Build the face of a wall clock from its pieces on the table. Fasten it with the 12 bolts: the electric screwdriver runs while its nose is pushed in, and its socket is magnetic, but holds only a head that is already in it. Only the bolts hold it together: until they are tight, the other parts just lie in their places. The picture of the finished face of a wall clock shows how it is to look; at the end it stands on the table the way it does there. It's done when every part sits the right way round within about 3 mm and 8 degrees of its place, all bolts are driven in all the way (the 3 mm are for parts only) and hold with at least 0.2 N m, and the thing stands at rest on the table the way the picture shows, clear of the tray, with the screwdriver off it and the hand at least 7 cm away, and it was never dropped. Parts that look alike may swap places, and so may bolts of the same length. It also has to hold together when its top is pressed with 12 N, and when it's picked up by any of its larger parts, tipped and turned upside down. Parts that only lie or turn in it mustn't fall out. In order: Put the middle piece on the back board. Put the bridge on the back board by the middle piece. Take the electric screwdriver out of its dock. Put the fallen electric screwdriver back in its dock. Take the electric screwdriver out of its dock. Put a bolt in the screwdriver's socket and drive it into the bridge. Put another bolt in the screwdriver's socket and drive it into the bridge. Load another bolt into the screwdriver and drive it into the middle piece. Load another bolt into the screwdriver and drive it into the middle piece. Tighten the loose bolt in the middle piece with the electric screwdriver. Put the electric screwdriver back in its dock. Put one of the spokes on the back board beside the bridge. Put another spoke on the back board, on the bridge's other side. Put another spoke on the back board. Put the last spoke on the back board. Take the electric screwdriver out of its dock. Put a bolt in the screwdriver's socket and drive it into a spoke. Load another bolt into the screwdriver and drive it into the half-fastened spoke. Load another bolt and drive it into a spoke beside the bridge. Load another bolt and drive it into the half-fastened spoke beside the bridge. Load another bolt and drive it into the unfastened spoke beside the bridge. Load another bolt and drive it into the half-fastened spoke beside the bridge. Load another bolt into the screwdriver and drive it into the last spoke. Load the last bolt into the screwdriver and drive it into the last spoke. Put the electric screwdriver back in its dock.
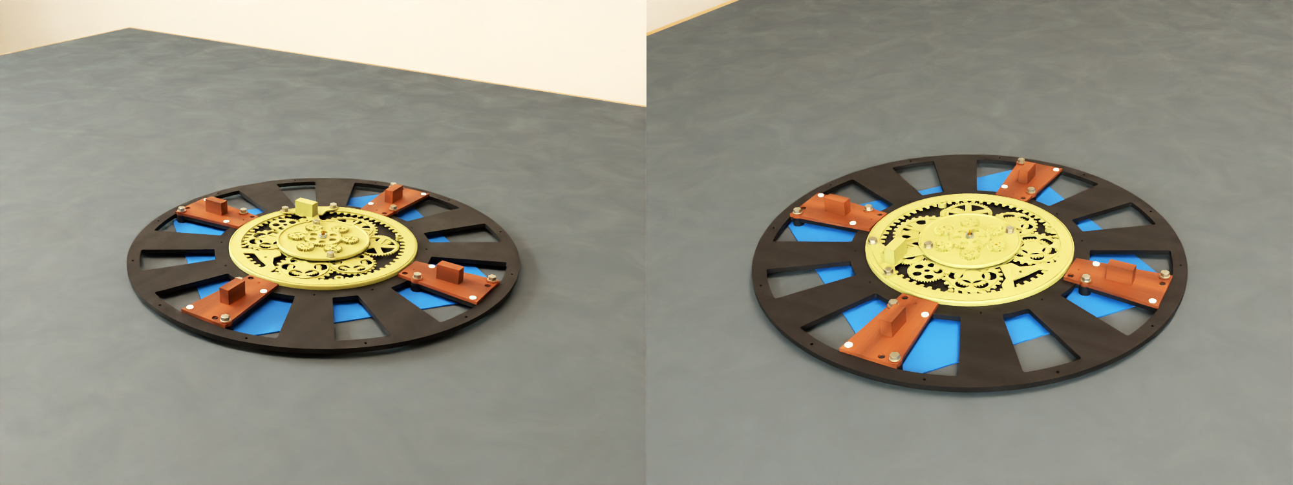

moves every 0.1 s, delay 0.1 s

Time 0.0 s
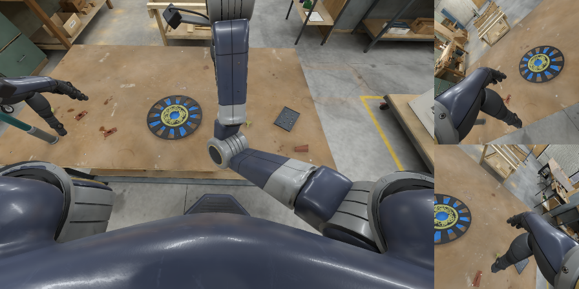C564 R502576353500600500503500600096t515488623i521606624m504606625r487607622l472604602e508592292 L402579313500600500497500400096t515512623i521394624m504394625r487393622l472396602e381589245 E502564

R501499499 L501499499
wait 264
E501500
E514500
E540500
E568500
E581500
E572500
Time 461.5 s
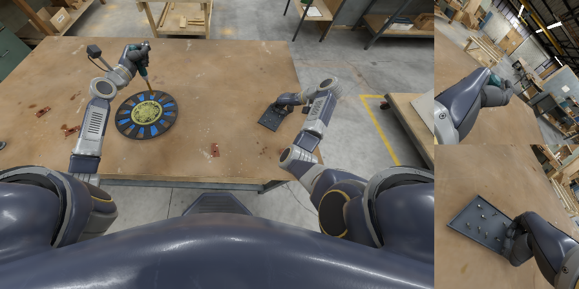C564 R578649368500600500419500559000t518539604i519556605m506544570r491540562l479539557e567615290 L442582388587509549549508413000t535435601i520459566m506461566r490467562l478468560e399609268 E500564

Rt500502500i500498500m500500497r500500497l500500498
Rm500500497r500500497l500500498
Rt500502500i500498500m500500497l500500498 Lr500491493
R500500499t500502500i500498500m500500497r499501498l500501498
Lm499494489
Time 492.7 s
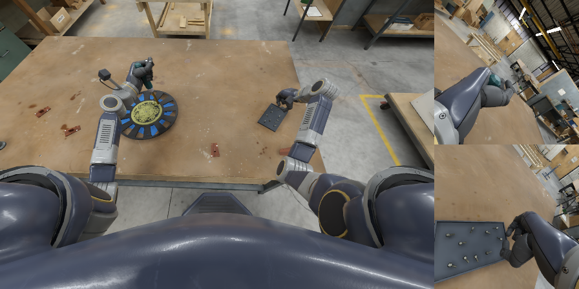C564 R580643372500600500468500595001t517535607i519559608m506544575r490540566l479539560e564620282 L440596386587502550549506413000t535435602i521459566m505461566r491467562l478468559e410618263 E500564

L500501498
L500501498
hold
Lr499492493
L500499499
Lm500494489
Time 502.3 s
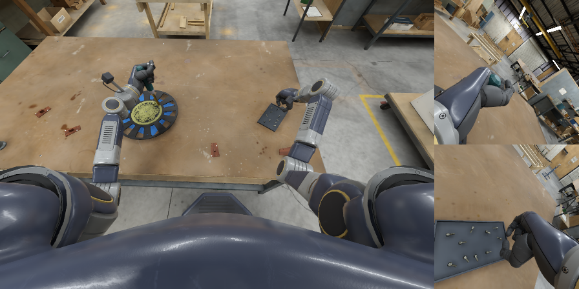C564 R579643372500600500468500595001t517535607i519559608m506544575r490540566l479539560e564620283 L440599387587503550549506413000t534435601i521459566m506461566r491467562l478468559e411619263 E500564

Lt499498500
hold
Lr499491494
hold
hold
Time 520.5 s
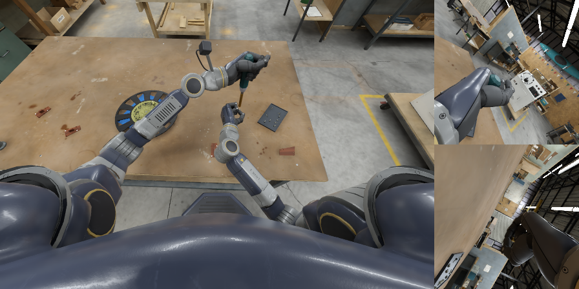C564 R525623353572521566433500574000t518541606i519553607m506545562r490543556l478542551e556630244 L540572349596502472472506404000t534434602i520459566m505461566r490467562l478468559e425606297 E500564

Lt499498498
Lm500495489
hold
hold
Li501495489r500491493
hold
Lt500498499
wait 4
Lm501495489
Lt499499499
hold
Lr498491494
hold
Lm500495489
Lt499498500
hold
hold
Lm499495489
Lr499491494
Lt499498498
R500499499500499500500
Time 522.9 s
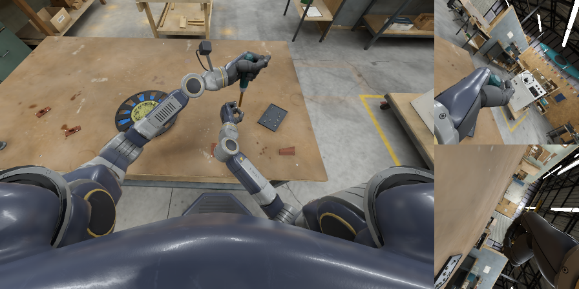C564 R525623354572521566432500574000t518541606i519553607m506545562r490543556l478542551e555630245 L540572349596502472472506404000t534435603i520459566m505461566r490467562l478468559e425606297 E500564

R501499500500495500500
R502498501500491500500
R502497502500486500500
R502497503500485500500 Lt499498498r500491493
R502496502500488500500 Lm500495489
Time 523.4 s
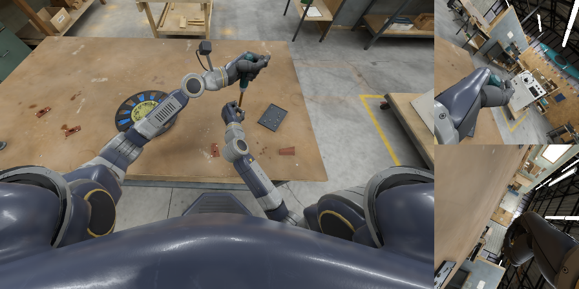C564 R525623355560521577421500562000t518541606i519553607m506545562r490543556l478542551e556630239 L540572349596502472472506404000t534435602i520459566m505461566r490467562l478468559e425606297 E500564

R501496501500492500500
R500498500
Lt499498499
hold
Ri503487490
Lr499491494
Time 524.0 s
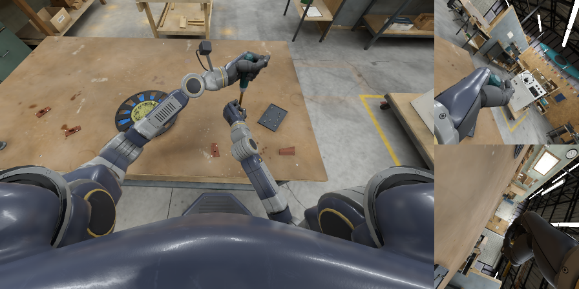C564 R525622356553521582416500554000t518541606i519553607m506545562r490543556l478542551e556630236 L540572349596502472472506404000t534435601i520459566m505461566r491467562l478468559e425606297 E500564

Lt499498499
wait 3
Lr498491494
hold
R500498498 Lm501495489
hold
R499498497
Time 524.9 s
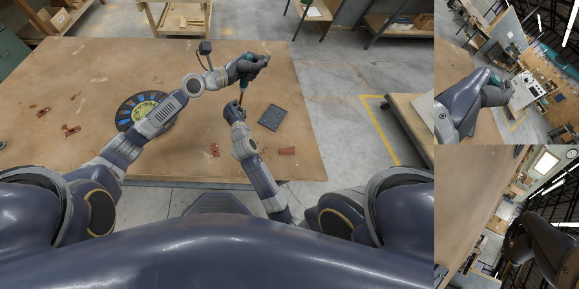C564 R525622356553521582416500554000t518541605i519553607m506545562r490543556l478542551e556630235 L540572349596502472472506404000t534435602i520459566m506461566r490467562l478468559e425606297 E500564

R499497497501499500500
R500497498501497500500 Lm500495489
R500497498500495500500 Ll500491492
R500498498500493500500 Lr499491493
R501499499500490500500
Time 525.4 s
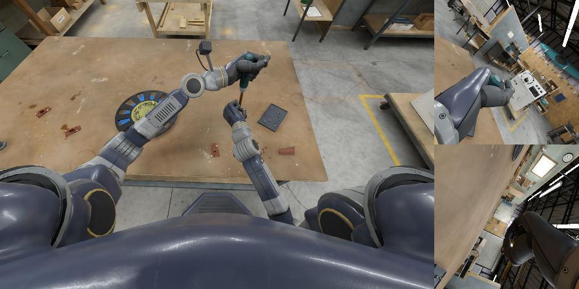C564 R525621355549521584414500550000t518541606i519553607m506545562r490543556l478542551e556629234 L540572349596502472472505404000t534435602i520459566m506461566r490467562l478468559e425606297 E500564

R501499499500491500500 Lt500498499
R500499499500502500500
R498499499500512500500 Lm499495489r500491494
R498499500500516500500
R499499500501516500500
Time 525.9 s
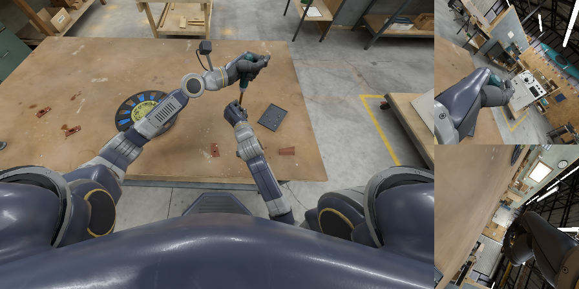C564 R524621356548522585413501549000t518541605i519553607m506545562r490543556l478542551e556629234 L539572349596502472472505404000t535435602i520459566m506461566r491467562l478468559e424606298 E500564

R500499499501505501500
R500499498500494501500t503513492
R501498498500493500500 Lt499497499
Lr499492493
Ll500492491
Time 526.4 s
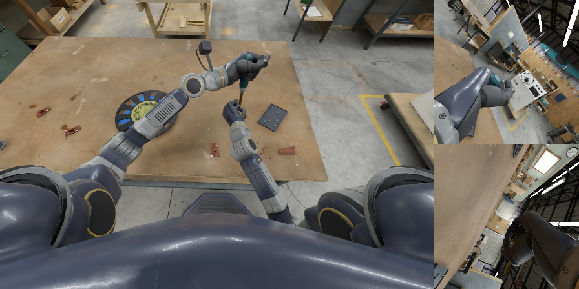C564 R525621356553522582416500554000t518541605i519553607m506545562r490543556l478542551e556630235 L539572349596502472472505404000t535435602i520459566m505461566r491467562l478468559e424606298 E500564

L500499499501500500500m500495489
hold
R500499498
Lt499498498
R500500498 Lr498491494
R500501499500498500500 Lt498498497
R500501499
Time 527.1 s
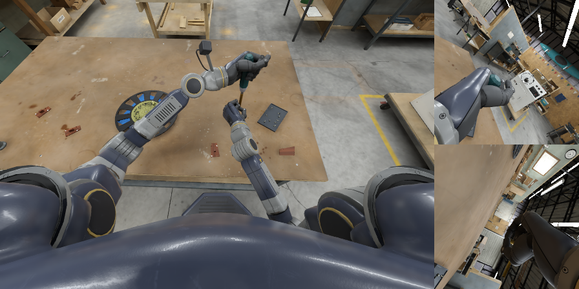C564 R525621356552521583416500554000t518541605i519553607m506545562r490543556l478542551e556630235 L540572349596502472472506404000t535435602i520459566m505461566r491467562l478468559e425606297 E500564

hold
hold
Lt499498499r499491494
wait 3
Lr500491494
Lt500498499
hold
hold
Lt499498499m501495489
hold
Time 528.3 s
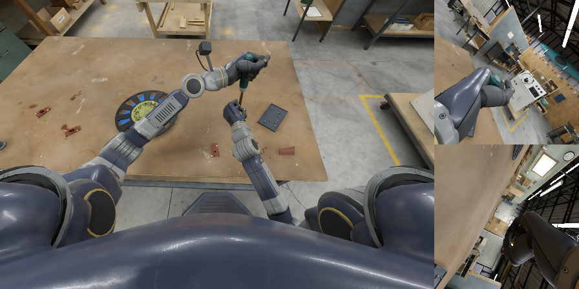C564 R525621356551521583415500552000t518541605i519553607m506545562r490543556l478542551e556629235 L540572349596501472472506404000t534435602i520459566m506461566r491467562l478468559e425606297 E500564

hold
Rt502510495i502490493
Rt501503498i501496498
Rt500499500i500501500 Lm500495489r499492493
Rt500498500i500502500
R500499499t500496500i499504500
Rt500495500i499505500m500500501
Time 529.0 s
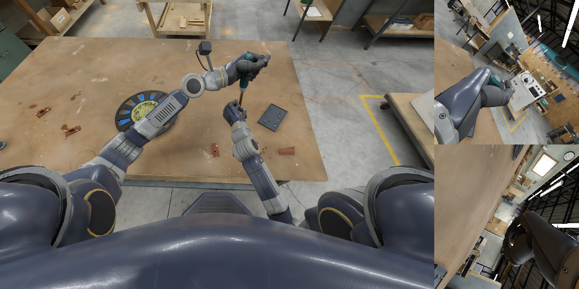C564 R525621356551522583415500552000t518540606i519554607m506545562r490543556l478542551e556629235 L540572349596501472472506404000t534435602i520459566m506461566r491467562l478468559e425606297 E500564

Rt500493501i499507500m500499505r500500503l500499501 Lr498491494
Rm500498507r500498506l501498505 Lm499495489
Rm500499507r500499504l500498504 Lt499498499
Rm500500506r500498505l500500504
Rr500499504l500499504
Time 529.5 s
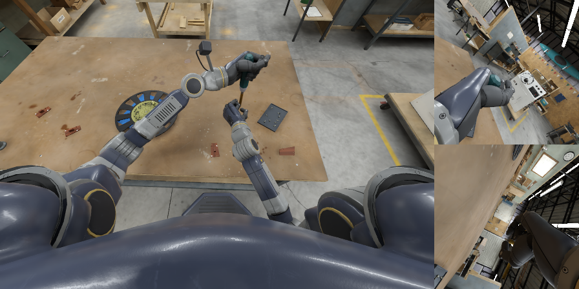C564 R525621356551521583415500552005t518532607i518562607m506543569r490542561l478540555e556629235 L540572349596502472472506404000t534435602i520459566m505461566r490467562l478468559e425606297 E500564

R499499498r500498503l501499504 Lr499491494l501491492
R499500497m500500502r500500502
R498500495
R498500492r500500501
R501501483 L498497500r500491493
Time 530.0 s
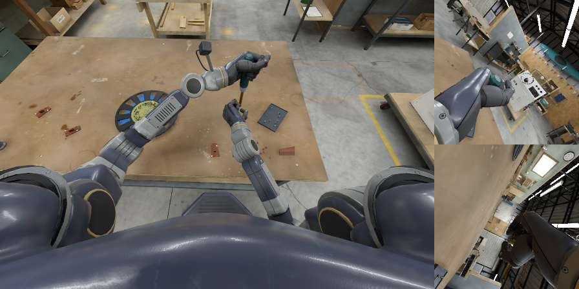C564 R524621355551521583415500552006t518531607i518562607m506543574r490540565l479539559e556629234 L540572349596502472472506404000t534435602i520459566m505461566r490467562l478468560e425606297 E500564

R506502475500501501500t500504500i500496501 L495495501m500495488
R514502481497505507500t500504498i500497499m500500499 L486494504500498501500
R521502494494510513500t500509496i501492496m500500497r500500497l500501498 L476495508500495501500t500497499e485499495
R525501507492514517500t501513493i502488493m500500497l501500497 L463499511500492501500l500492491
R526500515492516519500t501511494m500500497r500500497l501500497 L454504512501490501500e478509476
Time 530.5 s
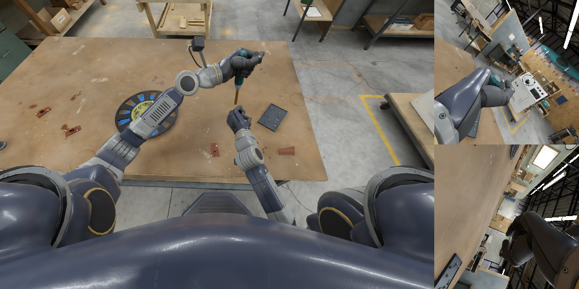C564 R530622347554531578419494558000t518536605i519558606m506543573r490540565l479539559e557627226 L534570351597502475475506403000t534435602i520459566m505461566r491467562l478468560e421606296 E500564

R526501518491516520500t501507497i501495498m500500497r500500497l500500498 L450507511501490501500
R526502518491516521500t499494503i499505504m500500502r500500502l500500503 L451508511500490501500e484512471
R527501518491516521500t499493503m500501503r500500502l499500503 L452508511500489500500t499497498r499491494e486511473
R528501518491516520500i499505503m500501503 L452507512501489500500
R527502518491516520500m500500502r500500502l500500501 L452507512500489501500t499497497
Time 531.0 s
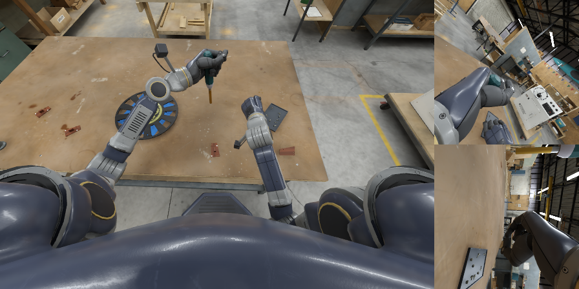C564 R544625356556563553446479582000t518538605i519557607m506543572r490540564l479539558e554630243 L507574359600502495495506400000t535435603i520459566m505461566r491467562l478468559e412612281 E500564

R525504517491516521500 L452507512500489501500r498492494e493506477
R525505517491516521500 L451507512500489501500m501495489
R525505517491516520500 L451507512500490501500
R525506517491516520500 L452507512500489501500t498498498e498504484
R526507516491516520500 L453507512500489501500
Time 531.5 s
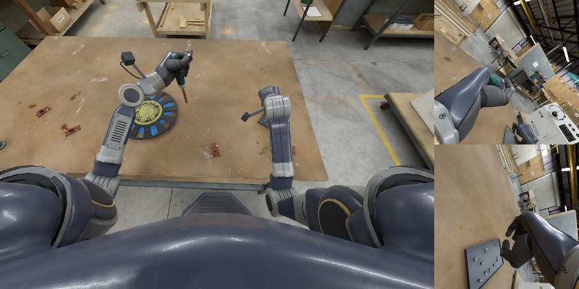C564 R559629365535591522485482597001t517535606i518559608m507543574r490540566l479539559e555628267 L477579368598502519518506402000t535434601i520459566m506461566r490467562l478468559e409617266 E500564

R526510515492515520500 L452507512500489501500m500495489e497502488
R525514514493514518500 L452507512500489501500
R522520511494511515500 L452507512500489501500i501494490e497500492
R519524507496509511500 L451508511500489500500t499498499r500491494
R513520504497506507500 L452509511500489501500
